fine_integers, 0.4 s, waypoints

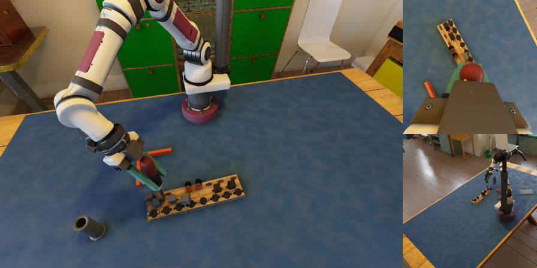R 416 -179 175, 24 42 -88, 87 -50 0, 30. Camera 654 -95 614, -63 9 -77, 18 98 -3
41608,-17946,17469,-24418,-14111,-6240,3039

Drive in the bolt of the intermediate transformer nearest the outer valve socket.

41850,-18116,17475,-24412,-14109,-6249,7
